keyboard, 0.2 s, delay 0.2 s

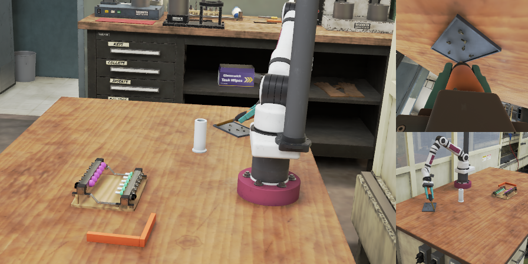R 193 590 1972, -57 67 47, -43 24 -87, 32. Camera 652, 1 31 95, 100 -5 0

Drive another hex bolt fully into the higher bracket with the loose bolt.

> a1 f2 w2 k2 e1 j2 x32
